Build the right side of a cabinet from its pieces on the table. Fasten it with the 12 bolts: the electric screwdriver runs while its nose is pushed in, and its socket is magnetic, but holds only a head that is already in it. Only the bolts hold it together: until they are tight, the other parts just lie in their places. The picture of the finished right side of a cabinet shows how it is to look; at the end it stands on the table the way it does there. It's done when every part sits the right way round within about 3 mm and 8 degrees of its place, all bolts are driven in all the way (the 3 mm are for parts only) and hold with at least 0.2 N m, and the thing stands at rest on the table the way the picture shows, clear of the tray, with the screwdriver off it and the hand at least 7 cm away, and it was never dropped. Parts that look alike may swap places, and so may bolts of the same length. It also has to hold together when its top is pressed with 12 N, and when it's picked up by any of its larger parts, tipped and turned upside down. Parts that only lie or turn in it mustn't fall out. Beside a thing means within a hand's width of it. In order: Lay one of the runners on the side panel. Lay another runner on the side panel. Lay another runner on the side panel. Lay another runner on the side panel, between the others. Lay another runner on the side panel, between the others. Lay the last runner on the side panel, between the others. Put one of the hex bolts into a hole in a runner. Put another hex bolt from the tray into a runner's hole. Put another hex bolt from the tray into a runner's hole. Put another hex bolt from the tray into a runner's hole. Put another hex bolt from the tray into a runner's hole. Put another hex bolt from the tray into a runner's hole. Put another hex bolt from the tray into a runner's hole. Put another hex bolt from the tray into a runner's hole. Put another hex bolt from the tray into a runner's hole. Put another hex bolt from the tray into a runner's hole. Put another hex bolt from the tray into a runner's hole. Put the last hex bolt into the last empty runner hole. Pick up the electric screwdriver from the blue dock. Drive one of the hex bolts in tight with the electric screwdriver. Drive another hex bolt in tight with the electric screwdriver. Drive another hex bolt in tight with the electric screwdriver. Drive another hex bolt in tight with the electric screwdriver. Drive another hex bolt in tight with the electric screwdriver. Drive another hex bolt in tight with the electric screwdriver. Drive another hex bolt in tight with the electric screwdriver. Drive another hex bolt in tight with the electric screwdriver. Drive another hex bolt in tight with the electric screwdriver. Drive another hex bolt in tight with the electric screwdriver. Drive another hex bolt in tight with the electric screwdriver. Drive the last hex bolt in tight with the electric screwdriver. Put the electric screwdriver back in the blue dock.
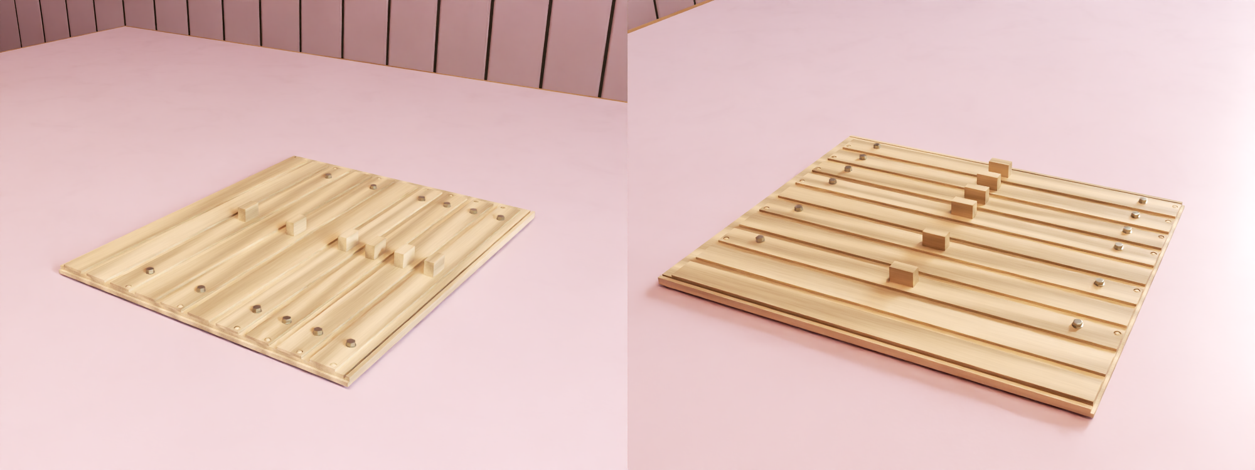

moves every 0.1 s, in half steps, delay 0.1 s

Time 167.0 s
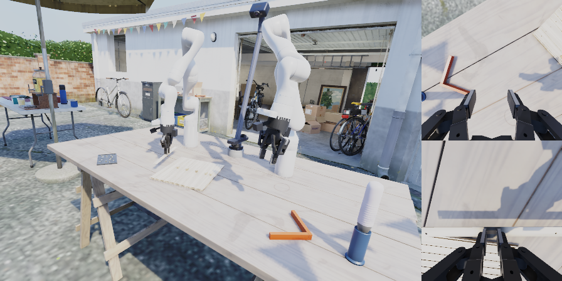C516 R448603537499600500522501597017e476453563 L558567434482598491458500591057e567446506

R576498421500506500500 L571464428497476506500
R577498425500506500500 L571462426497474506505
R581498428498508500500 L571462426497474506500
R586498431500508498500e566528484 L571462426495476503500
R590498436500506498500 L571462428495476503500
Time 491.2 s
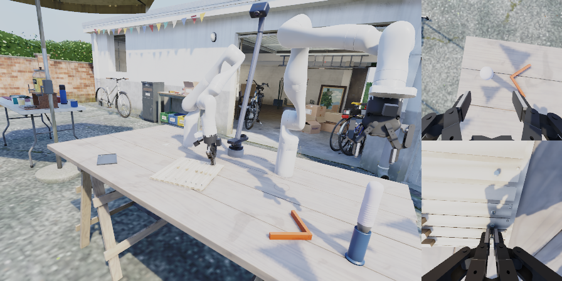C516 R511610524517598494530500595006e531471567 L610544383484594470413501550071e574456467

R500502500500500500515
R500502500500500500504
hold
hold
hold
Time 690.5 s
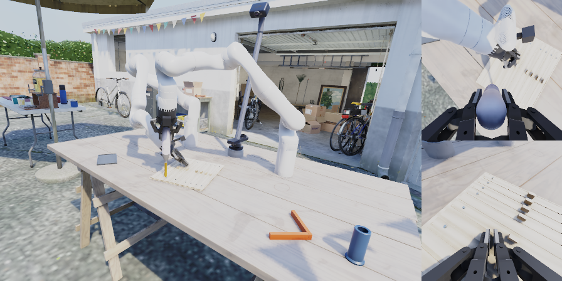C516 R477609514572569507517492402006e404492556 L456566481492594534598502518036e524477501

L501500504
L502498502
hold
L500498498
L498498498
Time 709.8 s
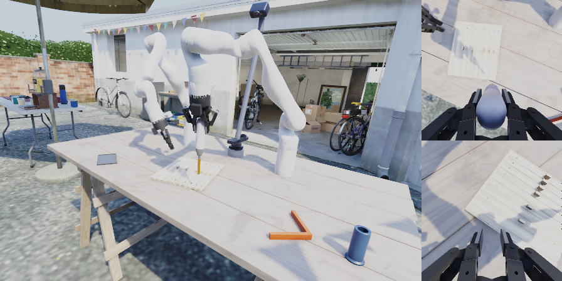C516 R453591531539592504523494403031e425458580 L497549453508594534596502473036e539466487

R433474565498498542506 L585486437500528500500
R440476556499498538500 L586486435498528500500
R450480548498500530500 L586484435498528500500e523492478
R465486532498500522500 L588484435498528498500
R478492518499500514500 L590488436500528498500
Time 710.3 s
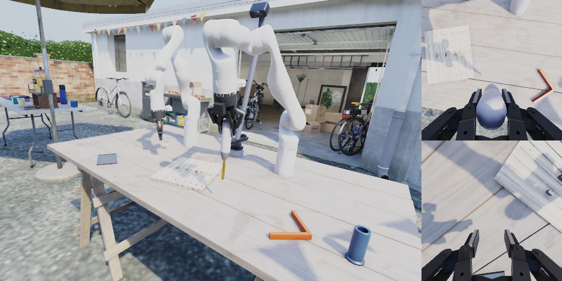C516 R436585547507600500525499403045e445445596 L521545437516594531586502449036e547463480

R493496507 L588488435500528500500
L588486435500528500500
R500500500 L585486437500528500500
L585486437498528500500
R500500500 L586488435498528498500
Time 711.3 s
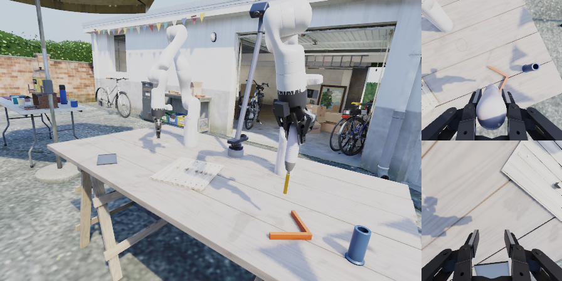C516 R433584550501600500525500403045e449444598 L568539404529594519549502413036e563461465

L588484435498528500500
L588484435500528500500
L583490437500524500500
L581492440498520500500
L578498444498514500500
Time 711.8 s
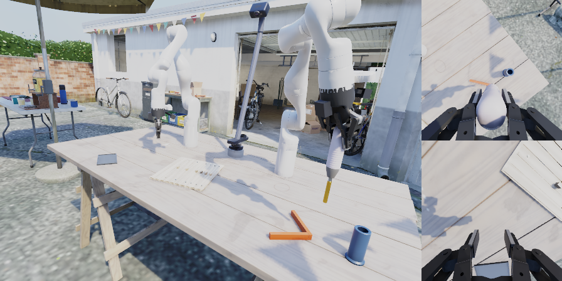C516 R433584550501600500525500403045e449444598 L592536387533594511526502403036e574462457

L571504446498510500500
L560508454
L548506462
L534504474
L519502485
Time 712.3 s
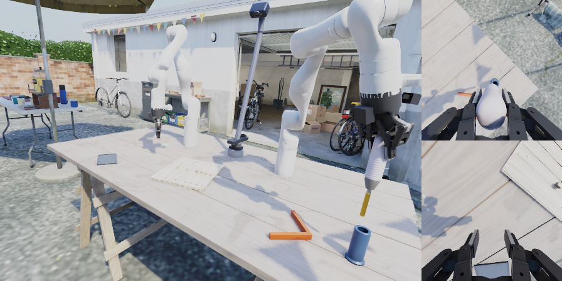C516 R433584550501600500525500403045e449444598 L609537375534594508518502402036e582467447

L507498493
hold
hold
hold
hold
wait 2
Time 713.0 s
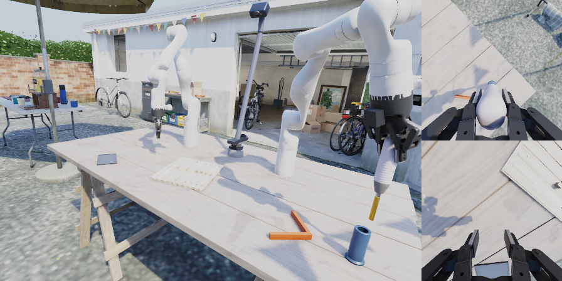C516 R433584549501600500525500403045e449444598 L612538373534594507518501402036e584468446

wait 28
L496502499
L492506499
L488514500
L486522499
L486534499e480506500
L486546499
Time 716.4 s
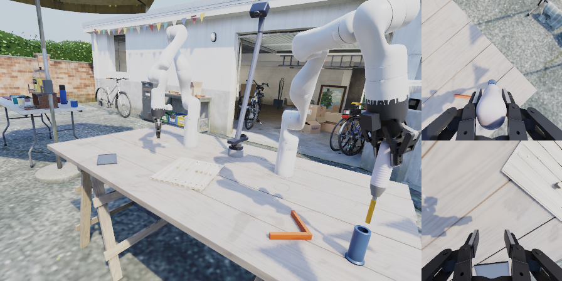C516 R433584549501600500525500403045e449444598 L610541373534594507518501402036e582469446

L492552499
L496554499
L500552500
L498550500500502500500
L500544500
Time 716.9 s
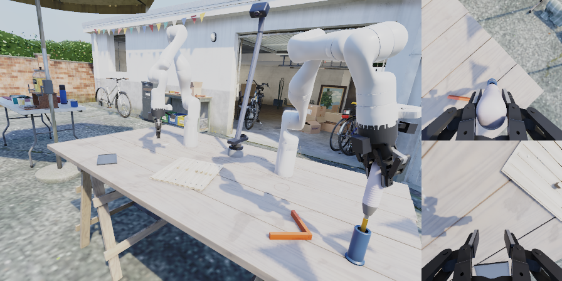C516 R433584549501600500525500403045e449444598 L608555372534594508518501402036e578471445

L500540500
L498534500
L498528500
L500520500
L500512500
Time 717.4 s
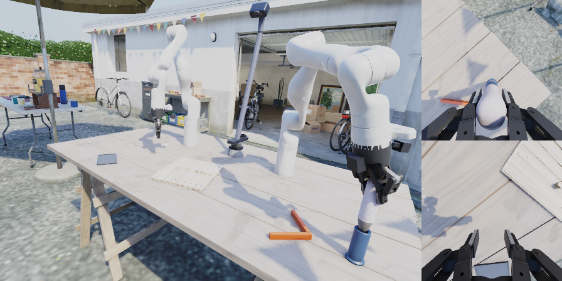C516 R433584549501600500525500403045e449444598 L608566372534594507517502402036e577473443

L500508500
L498506500
hold
hold
hold
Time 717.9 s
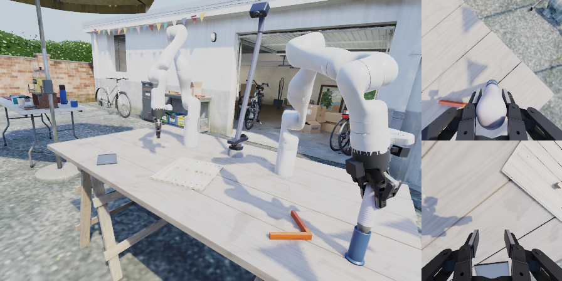C516 R433584549501600500525500403045e449444598 L609568373535593508517502402036e577474442

hold
hold
L498502500498500502525
hold
hold
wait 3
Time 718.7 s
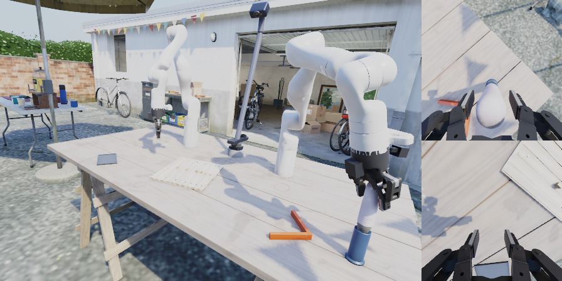C516 R433584550501600500525500403045e449444598 L608569372534594507517501402061e577473443

hold
L498492500
L494482499
L486466497
L482452499
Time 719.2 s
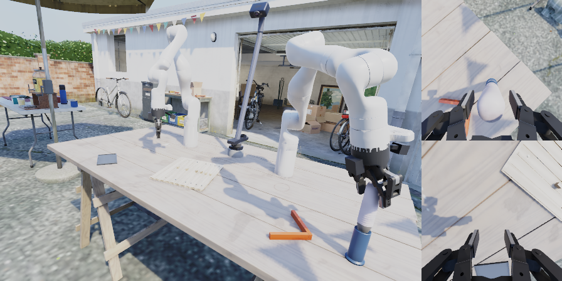C516 R433584550501600500525500403045e449444598 L608566372534594507517501402061e577473443

L476438496
L476432496
L476438496
L480446496
L486462497
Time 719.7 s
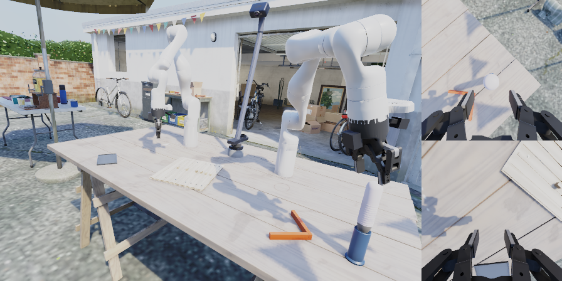C516 R433584549501600500525500403045e449444598 L602550371534594506517500401061e577471445

L492476499
L496492499
hold
L500502500
hold
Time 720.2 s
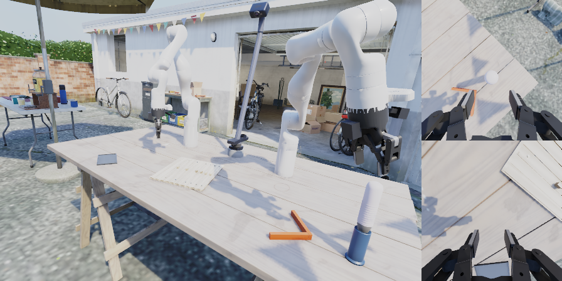C516 R433584550501600500525500403045e449444598 L600545371534594507517501402061e577472444

hold
hold
hold
hold
hold
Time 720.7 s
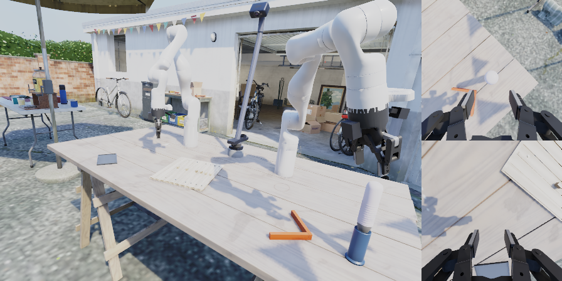C516 R433584549501600500525500403045e449444598 L600545371534594507517501402061e577472444

hold
hold
hold
hold
hold
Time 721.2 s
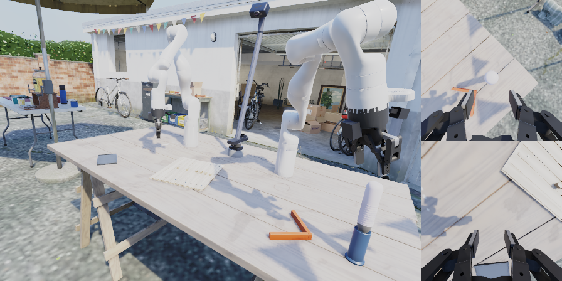C516 R433584549501600500525500403045e449444598 L600545371534594507517501402061e577472444

done
